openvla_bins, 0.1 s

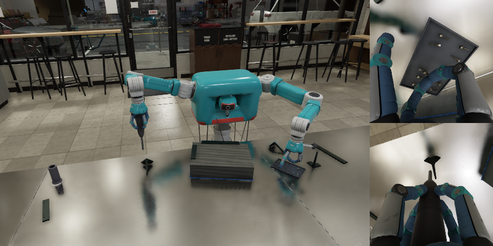R -220 13 1198, 3 89 45, 65 32 -69, 25, tips 0 -18 122, 15 0 123, 0 20 122, -23 0 122. L 551 202 1244, -2 91 42, 49 37 -79, 0, tips 0 5 111, 75 0 122, 0 -6 111, -76 0 122. Base. Camera 793, -3 -89 -45

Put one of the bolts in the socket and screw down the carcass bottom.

128 128 128 128 128 128 20 128 128 127 128 128 128 128 128 127 128 128 128 127 126 129 125 139 137 0 128 128 128 128 128 128 128 128 128 128 128 128 128 128 128
